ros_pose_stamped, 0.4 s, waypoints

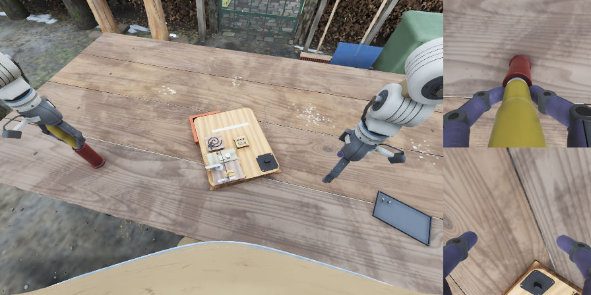R 337 -323 117, -1 0 -100, -77 64 0, 90, tips 0 -53 146, 0 53 147. L 411 445 135, -4 -5 -100, 19 98 -6, 22, tips 0 19 146, 0 -19 146. Base. Head 0 57. Camera 92 0 595, 54 0 -84, 0 -100 0
right_pose: {position: {x: 0.3370, y: -0.3227, z: 0.1170}, orientation: {x: 0.423, y: -0.906, z: -0.001, w: 0.002}}
right_gripper: {position: 0.0900}
right_thumb: {thumb_x: 0.0000, thumb_y: -0.0535, thumb_z: 0.1459}
right_index: {index_x: 0.0000, index_y: 0.0531, index_z: 0.1465}
left_pose: {position: {x: 0.4109, y: 0.4449, z: 0.1351}, orientation: {x: -0.094, y: -0.995, z: 0.028, w: 0.017}}
left_gripper: {position: 0.0219}
left_thumb: {thumb_x: 0.0000, thumb_y: 0.0194, thumb_z: 0.1455}
left_index: {index_x: 0.0000, index_y: -0.0191, index_z: 0.1460}
base: {forward: 0.0000, left: 0.0000, turn_left: 0.000}
head: {pan: -0.001, tilt: 0.994}

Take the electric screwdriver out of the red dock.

right_pose: {position: {x: 0.3372, y: -0.3225, z: 0.1171}, orientation: {x: 0.423, y: -0.906, z: -0.001, w: 0.002}}
right_gripper: {position: 0.0901}
right_thumb: {thumb_x: 0.0000, thumb_y: -0.0534, thumb_z: 0.1460}
right_index: {index_x: 0.0000, index_y: 0.0528, index_z: 0.1465}
left_pose: {position: {x: 0.4116, y: 0.4465, z: 0.1664}, orientation: {x: -0.093, y: -0.995, z: 0.029, w: 0.017}}
left_gripper: {position: 0.0072}
left_thumb: {thumb_x: 0.0000, thumb_y: -0.0104, thumb_z: 0.1298}
left_index: {index_x: 0.0000, index_y: 0.0222, index_z: 0.1205}
base: {forward: 0.0003, left: 0.0006, turn_left: -0.001}
head: {pan: -0.012, tilt: 0.993}
